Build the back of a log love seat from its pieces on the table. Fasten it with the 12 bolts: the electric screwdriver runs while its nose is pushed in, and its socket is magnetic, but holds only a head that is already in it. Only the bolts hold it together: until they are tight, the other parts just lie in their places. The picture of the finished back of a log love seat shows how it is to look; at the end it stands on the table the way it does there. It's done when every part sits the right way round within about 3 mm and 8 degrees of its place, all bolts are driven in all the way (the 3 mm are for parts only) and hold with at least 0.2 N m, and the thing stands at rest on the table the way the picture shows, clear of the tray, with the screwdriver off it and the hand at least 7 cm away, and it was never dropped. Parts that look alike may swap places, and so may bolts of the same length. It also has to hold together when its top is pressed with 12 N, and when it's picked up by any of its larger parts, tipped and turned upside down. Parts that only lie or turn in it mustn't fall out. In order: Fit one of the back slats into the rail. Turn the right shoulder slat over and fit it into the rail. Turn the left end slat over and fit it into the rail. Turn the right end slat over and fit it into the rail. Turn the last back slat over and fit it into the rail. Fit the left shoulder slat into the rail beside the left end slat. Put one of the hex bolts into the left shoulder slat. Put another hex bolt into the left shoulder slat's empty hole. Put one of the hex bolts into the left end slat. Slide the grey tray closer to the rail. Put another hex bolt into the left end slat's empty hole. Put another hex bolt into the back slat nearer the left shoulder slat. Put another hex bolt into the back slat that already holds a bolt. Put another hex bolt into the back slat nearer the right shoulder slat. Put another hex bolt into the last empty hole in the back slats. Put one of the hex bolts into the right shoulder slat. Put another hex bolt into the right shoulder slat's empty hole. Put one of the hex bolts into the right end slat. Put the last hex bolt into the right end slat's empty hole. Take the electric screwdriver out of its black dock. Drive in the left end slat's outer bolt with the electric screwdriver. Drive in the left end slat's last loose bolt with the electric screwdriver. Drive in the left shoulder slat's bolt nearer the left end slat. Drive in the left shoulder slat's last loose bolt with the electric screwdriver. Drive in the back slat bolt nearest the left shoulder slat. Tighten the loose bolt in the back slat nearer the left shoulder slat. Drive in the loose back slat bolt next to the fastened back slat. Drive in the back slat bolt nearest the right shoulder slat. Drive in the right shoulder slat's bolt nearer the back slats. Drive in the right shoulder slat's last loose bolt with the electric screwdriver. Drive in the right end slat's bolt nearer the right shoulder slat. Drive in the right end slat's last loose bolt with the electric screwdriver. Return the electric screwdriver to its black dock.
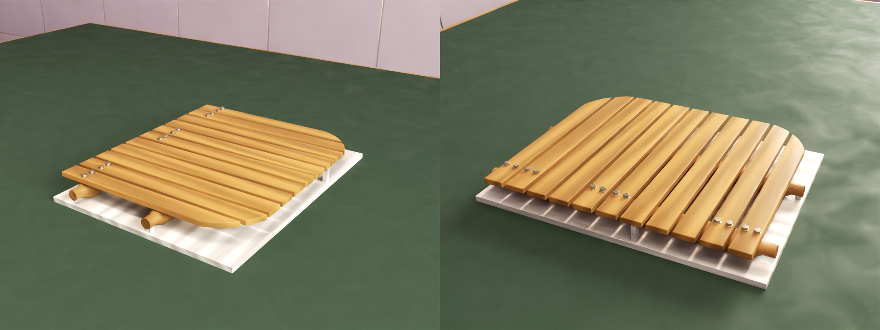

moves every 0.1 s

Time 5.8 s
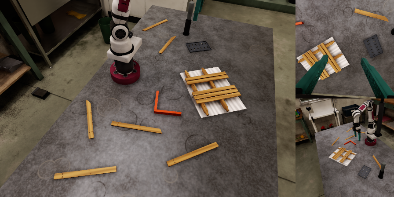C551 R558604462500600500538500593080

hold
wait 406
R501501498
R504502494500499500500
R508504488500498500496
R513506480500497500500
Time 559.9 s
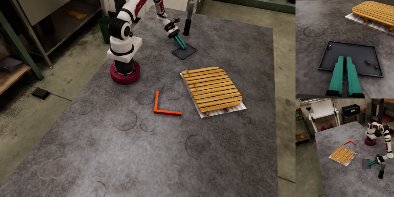C551 R560679500559553439428500430007

hold
hold
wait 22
R500500500
R500497500
R501492498500501501500
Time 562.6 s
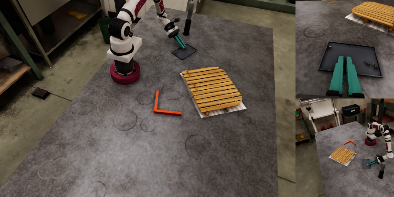C551 R560678499559553439428500430006

R501488496500502502500
R503485489500504503500
R506483480500507505500
R507484470500511508500
R508486462500514511500
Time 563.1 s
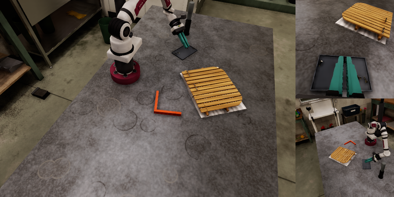C551 R562670489545559432420493441006

R507489456501517513500
R506491453503519514500
R505492452505519515500
R503492451507519515500
R501493450510519515500
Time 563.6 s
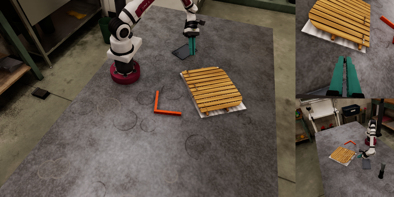C551 R565665463502573431409473469006

R500495450513519514500
R499497450515519513500
R499498451517519511500
R499497453520519508500
R500497455521518505500
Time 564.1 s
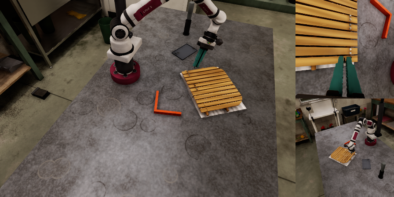C551 R565664437466588466408461490006

R502498455521516501500
R505499455521515498500
R506500454521514495500
R507501454520514492500
R506501453517513489500
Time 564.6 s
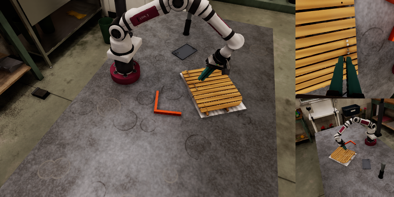C551 R568663412471595513404471502006

R504500452514511487500
R503499452512510486500
R502500453510510485500
R502503459507508487500
R501506467505506489500
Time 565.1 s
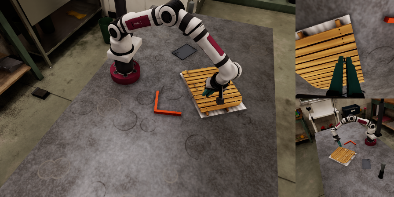C551 R569664387499594535401494515006

R500508477503505492500
R498510486501503495500
R499509493
R500507498
R500505500
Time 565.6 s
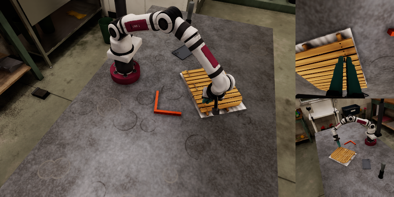C551 R568668382507593537402500519006

hold
hold
hold
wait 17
R500502500
R499504500
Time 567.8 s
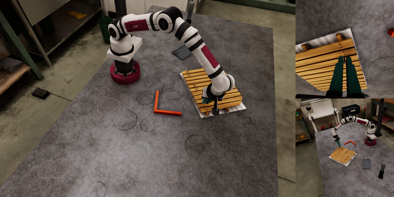C551 R568669382507593536402500519006

R499505499
R500505499
R501504500
R501503500
R500502500500501499500
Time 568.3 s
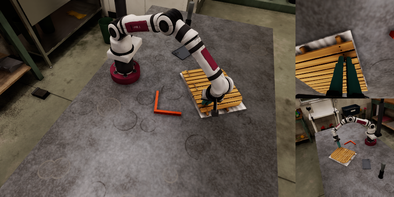C551 R568671382507593536402500519006

hold
R500501500500500500500
R500502500
hold
hold
hold
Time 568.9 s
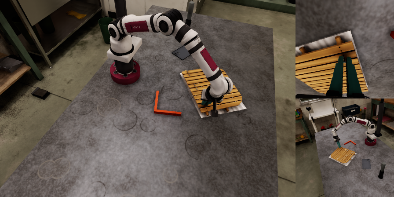C551 R568671382508593537402500519006

hold
hold
hold
hold
hold
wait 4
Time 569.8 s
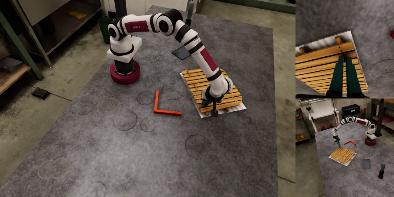C551 R568671382508593537402500519006

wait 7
R500501500
R500499500
R500498500
hold
hold
hold
R500501500
hold
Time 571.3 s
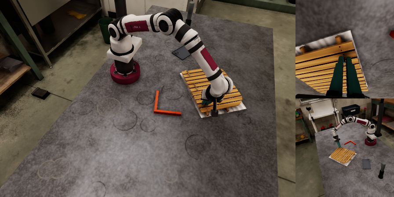C551 R568671382507593536402500519006

R500501500
R499502500
hold
hold
R500501501
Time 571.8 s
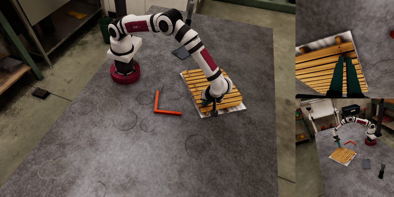C551 R568672382508593537402500519006

hold
hold
hold
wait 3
R500501499
R500502499
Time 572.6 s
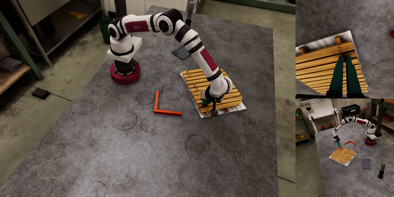C551 R568672382507593536402500519006

R500502500
hold
hold
hold
hold
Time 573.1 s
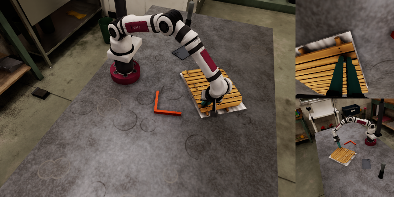C551 R568672382507593536402500519006

hold
hold
hold
hold
hold
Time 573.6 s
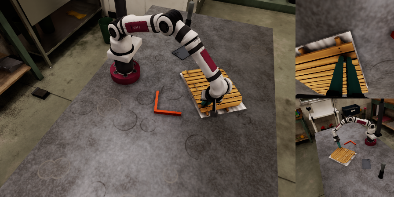C551 R568672382507593536402500519006

hold
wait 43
R500500500500500500508
hold
hold
hold
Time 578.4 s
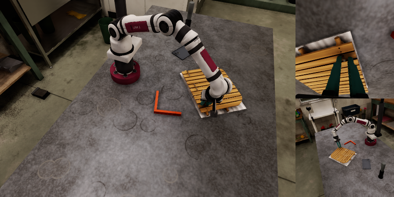C551 R568672382507593536402500519014

R500499500
R500496500
R501493502501501501500
R502490506501504502500
R505488513503508504505
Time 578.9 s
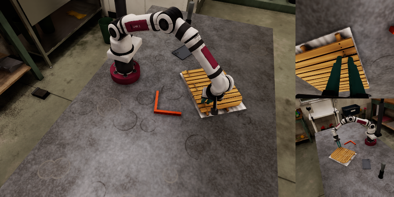C551 R569670383507593537402499522014

R509486523505512506500
R513487532506517509500
R516490541508522512500
R517492546509524515500
R516494549510525517500
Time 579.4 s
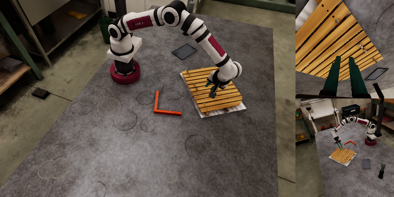C551 R577663404503588547421473555019

R514496551509526518505
R512498552509526519500
R510498553509526520500
R508498553508526522500
R506498553507525524505
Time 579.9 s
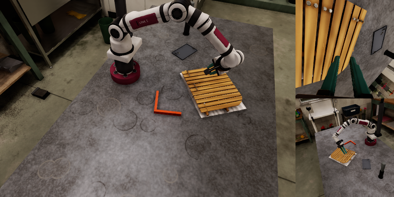C551 R583662433497580560471442576029

R505499554507524525500
R503501553507524525500
R499502552505524526500
R496503552504523528503
R495504551504522530500
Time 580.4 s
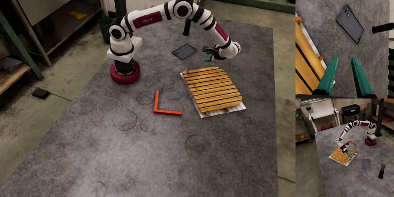C551 R583662458488571569530436571032

R493505551503521530500
R490507551502521531500
R488508550501520531500
R487509549500519532500
R488510545499517530500
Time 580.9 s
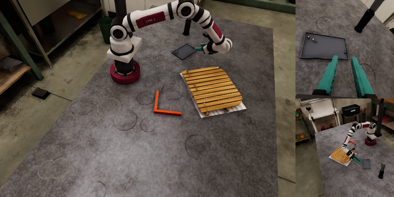C551 R578667488476558578585474545032

R489513537499514525500
R491514528499510519500
R494514519499507513500
R497513512500504508500
R499510505500502503500
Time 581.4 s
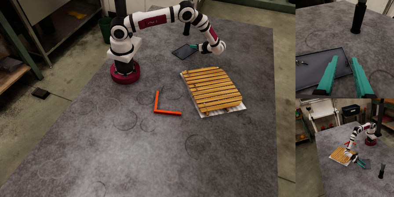C551 R574674500472552580594500533032

R500506502
hold
hold
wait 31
R500501500500500500478
R501502500500501500500
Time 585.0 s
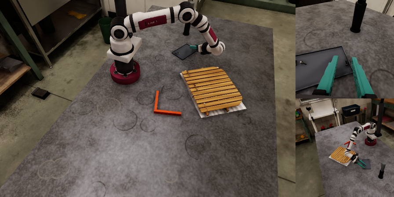C551 R574675500472553580595500532032

R502502501
R503503501500502500500
R503505502
R503505502
R502504501500501500500
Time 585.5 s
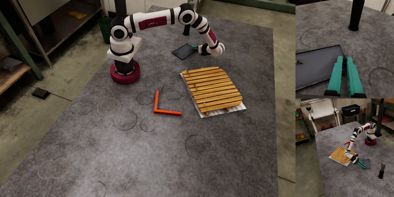C551 R576677501474553581595500530010

R501504500
R500503500
R498501500
R497500499
R497500499
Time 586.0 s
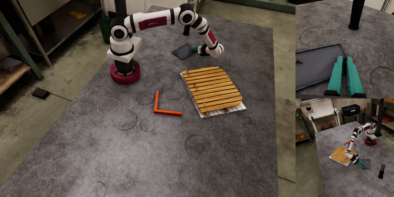C551 R575678501475553581596500529010

R497500499
R497500499
R497500499
R498500499
R499500499
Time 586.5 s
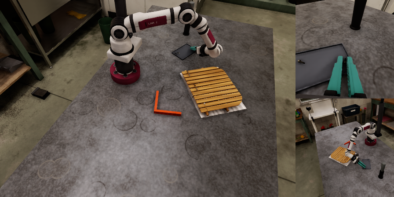C551 R574678500475553581596500529010

R499501500
R500502500
R500502500
R500502500
R499502500
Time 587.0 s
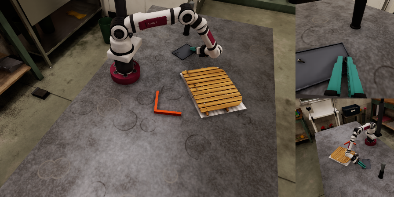C551 R574679500475553581596500530010

hold
R500502500
hold
hold
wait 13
R499501501
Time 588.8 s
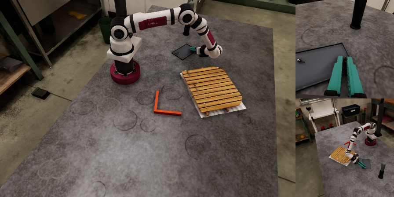C551 R574679500475552581596500530010

hold
hold
R500502501
R499502501500500500497
hold
hold
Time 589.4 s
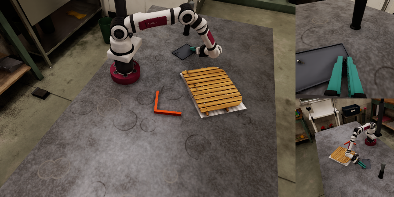C551 R573679501475552582596500529010

R500502500
hold
R500502500499500500497
hold
hold
R500502500500500499506
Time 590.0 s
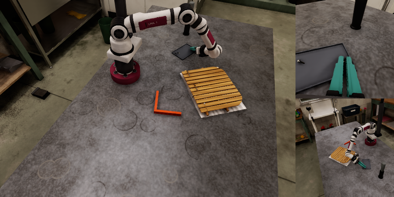C551 R573679501475552581596500530006

hold
hold
hold
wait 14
R500502500499500500490
R500499500
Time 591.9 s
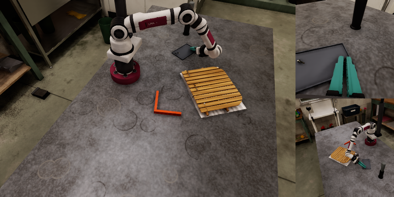C551 R573679501475552581596500530006

R501496500
R502490498500499498500
R503486493501497495500
R505483486501495491500
R507482479501492485500
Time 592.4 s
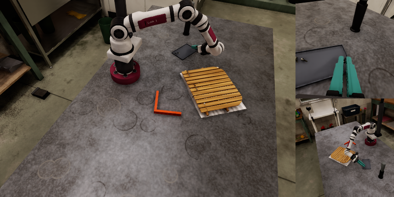C551 R575673497476554581594492533006

R511483470502488478500
R513486462502485474500
R513488455501483471500
R513490450500481469500
R511492449499480469500
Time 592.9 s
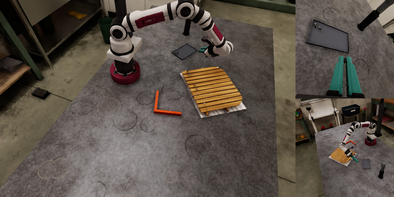C551 R581666476484562576566450555006

R509492449498479469500
R508493449497478470500
R507494450496478471500
R505496450495478473500
R503497447495478473500
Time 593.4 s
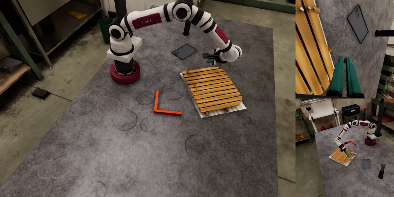C551 R584662448493573568505432573006

R500498446494477474500
R498499446493476476500
R496500446492476478500
R494500446492476478500
R490500446491476479500
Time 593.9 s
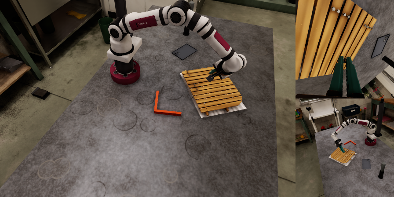C551 R582661419500582557445452569006

R487501446491476481500
R485503448490475483500
R485505450490474484500
R485505453490476485500
R486507457491478487500
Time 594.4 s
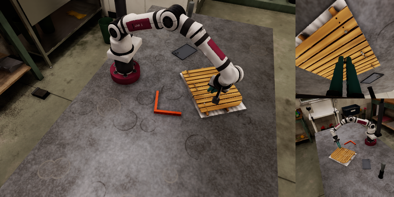C551 R574663392506590544409486540006

R487509465492482491500
R489511474494486494500
R492511484496491496500
R496512492498496498500
R498510496499499499500
